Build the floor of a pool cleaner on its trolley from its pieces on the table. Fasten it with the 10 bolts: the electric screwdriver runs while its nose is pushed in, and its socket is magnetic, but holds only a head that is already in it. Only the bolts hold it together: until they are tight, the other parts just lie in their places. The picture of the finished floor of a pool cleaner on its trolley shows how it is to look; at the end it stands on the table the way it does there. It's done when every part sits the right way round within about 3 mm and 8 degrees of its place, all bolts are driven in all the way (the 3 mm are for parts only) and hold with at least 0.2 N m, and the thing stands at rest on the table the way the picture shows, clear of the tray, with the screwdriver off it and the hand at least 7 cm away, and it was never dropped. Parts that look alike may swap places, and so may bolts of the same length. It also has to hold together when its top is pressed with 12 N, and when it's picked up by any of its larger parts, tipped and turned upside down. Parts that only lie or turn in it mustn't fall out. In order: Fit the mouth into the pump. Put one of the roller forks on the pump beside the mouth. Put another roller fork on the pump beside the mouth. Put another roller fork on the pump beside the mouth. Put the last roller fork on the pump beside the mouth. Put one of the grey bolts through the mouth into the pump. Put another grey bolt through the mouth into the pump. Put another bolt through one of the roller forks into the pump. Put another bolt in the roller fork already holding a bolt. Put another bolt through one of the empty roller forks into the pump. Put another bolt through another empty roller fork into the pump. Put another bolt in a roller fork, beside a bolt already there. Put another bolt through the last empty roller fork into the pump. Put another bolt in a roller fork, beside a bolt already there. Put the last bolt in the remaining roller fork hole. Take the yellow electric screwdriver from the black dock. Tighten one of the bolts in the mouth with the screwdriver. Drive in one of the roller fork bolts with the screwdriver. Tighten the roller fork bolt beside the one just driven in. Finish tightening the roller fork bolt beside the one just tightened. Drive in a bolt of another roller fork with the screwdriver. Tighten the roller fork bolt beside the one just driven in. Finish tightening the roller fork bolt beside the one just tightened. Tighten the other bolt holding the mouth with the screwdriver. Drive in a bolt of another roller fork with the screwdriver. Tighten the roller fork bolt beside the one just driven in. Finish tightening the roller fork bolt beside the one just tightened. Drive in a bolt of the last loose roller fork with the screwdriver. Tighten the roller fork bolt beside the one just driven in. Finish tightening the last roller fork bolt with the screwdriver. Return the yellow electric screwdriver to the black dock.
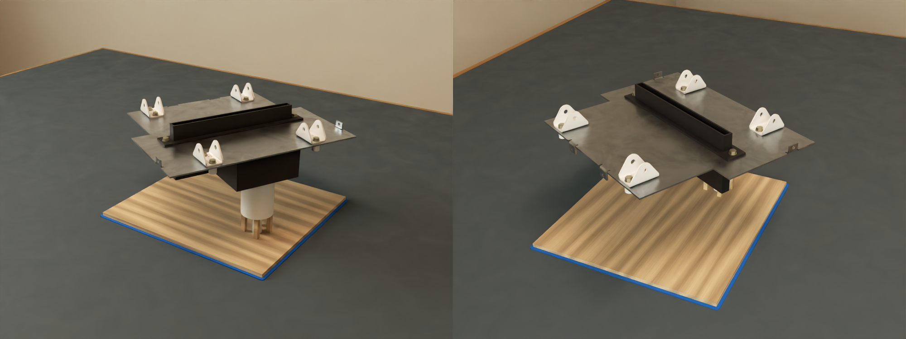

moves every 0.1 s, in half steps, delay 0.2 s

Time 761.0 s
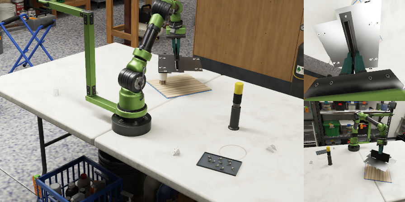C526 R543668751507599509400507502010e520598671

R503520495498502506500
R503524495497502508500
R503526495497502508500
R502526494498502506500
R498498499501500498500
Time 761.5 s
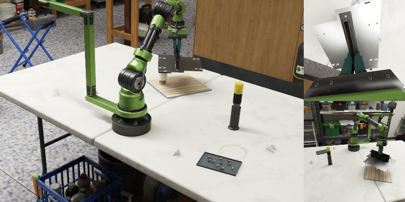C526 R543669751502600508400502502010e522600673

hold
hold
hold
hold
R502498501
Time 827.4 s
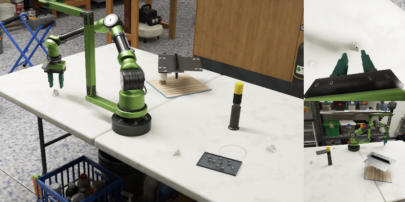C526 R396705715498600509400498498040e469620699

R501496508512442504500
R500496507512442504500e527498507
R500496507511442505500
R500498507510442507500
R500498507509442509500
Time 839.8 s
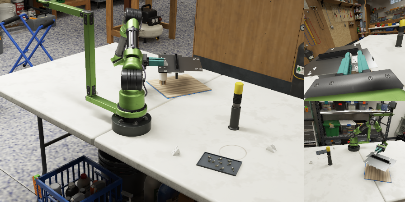C526 R526676735600501498498499400022e488612697

R488514499502498501500
R493512500
R497510500
R500508500
R500510503
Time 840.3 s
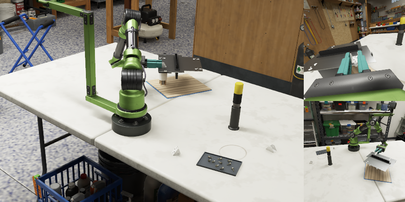C526 R524679735600501499499501400022e487613698

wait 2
R499510504
R498510503
R497510500
hold
R498510499
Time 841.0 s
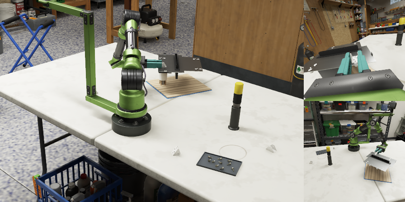C526 R524679735600500499499501400022e487614698

hold
R501510498
hold
R503510500
R502510501
hold
hold
R500510500
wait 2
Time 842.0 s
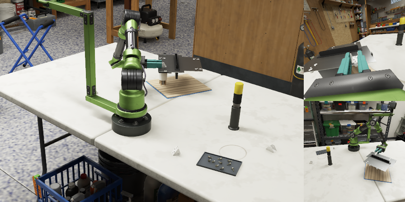C526 R524679735600500499499501400022e487614698

hold
hold
hold
hold
hold
R500510500498498503514
R500510500498498503512
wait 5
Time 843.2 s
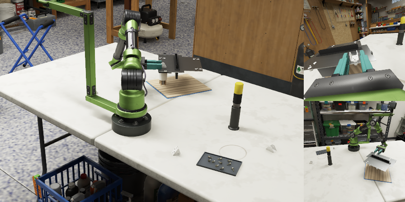C526 R524680735600501500500500400034e487614698

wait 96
R500498500
R500482500
R500464500500500503506
R503464500501500516500e526460467
R506474499501500530500
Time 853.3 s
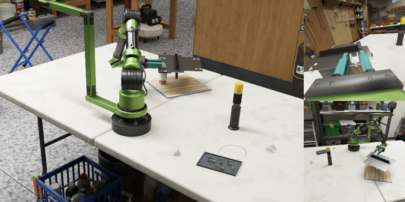C526 R524676735600502500500500400034e487611696

R507486500500500544500
R506496502502500553500
R504502501502500556500
R504502501501500557500
R503500500501500557500
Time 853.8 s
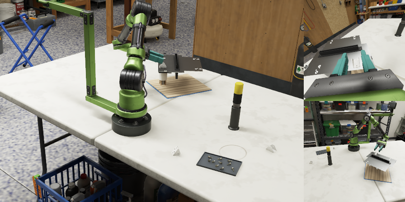C526 R525673735591541500500500400040e501599682

R502500501501500557500e543476440
R500500500501500557500
R500500500501500557500
R500500500501500557500
R500500500501500557500
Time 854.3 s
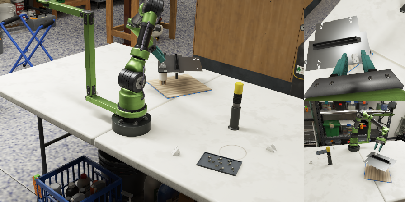C526 R526673735557582500500500400040e512593667

R500498500501500557500
R498498499501500557500e555514475
R498502499501500550500
R500508500502500538500
R500514500501500523500
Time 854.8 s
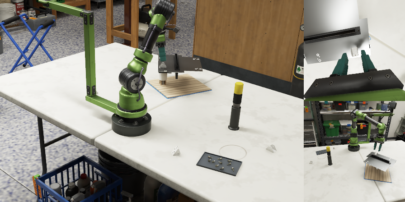C526 R526673735507600500500500400040e524595660

R498516499
R498512499
hold
hold
hold
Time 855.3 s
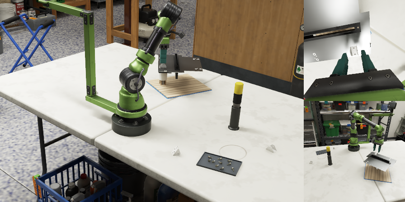C526 R525675735500600500500500400040e528597660

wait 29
R500506500
R500514500500498500500
R500520500
R500522500500498500500
R498522499500498500500
R500518500500498500500
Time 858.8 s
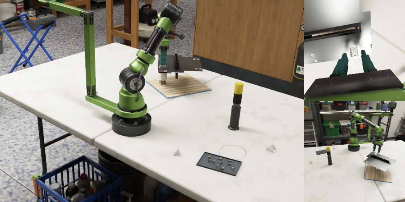C526 R525679735500600500501500400040e529598660

R500510500
hold
hold
R500500500500500500460
hold
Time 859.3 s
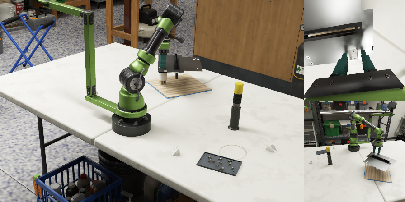C526 R525682735500600500502500400040e530598661

hold
hold
hold
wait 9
R500486500
R499468502
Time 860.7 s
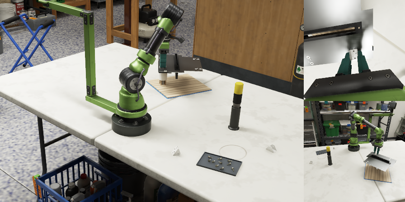C526 R525682734500600500502500400022e530598661

R489460502501502496500
R473466503499504487500
R469488505499504487500
R479514505499504492500
R492526501
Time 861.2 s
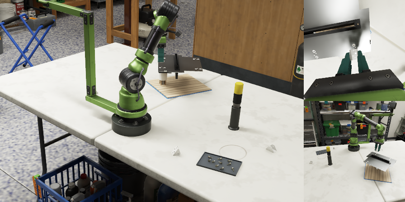C526 R521674735507600500500500400022e524595661

R497522500501500498500
R500512500501500498500
R500504500
hold
hold
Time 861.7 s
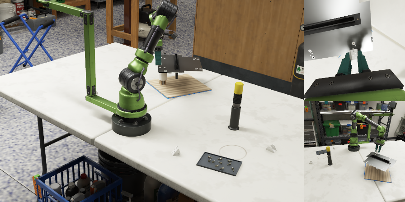C526 R520679735509600500499500400022e524596663

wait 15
R503502500
R510504497502500501500
R518506496503498502500
R521506495505498503500
R518508496502498504500
R513510499502498501500
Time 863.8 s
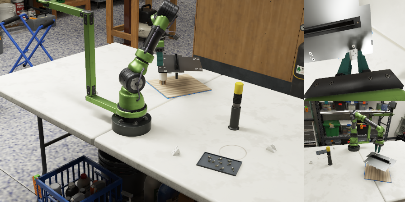C526 R524680735507600503500503400022e525596661

R507510500
R504508498
R503506500
R502504501
hold
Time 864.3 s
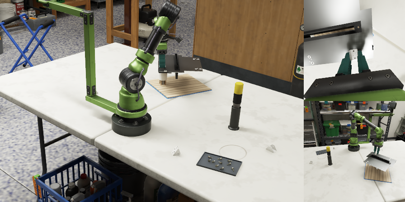C526 R525682735506600503501503400022e526596660

R502502501500500500500
R500502500
Re508504499
R498502499
hold
R500502497
